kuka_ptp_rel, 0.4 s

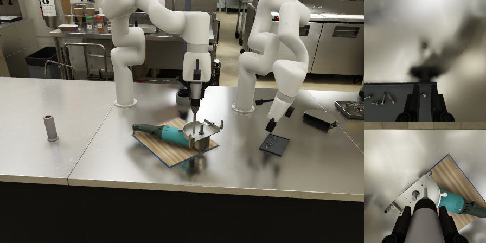R joints 18 18 30 92 -18 66 53, 505 59 269, 18 1 -98, 0 -100 -1, 38. L joints -133 18 109 155 -15 42 -129, 348 411 59, -10 -18 -98, -86 50 0, 15. Camera 1468 48 674, -88 -3 -48, -5 100 3

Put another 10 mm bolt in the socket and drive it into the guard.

R: PTP_REL {A1 -0.11, A2 -0.04, A3 -0.03, A4 0.21, A5 0.03, A6 -0.19, A7 -0.09}
R: GRIP(0.0)
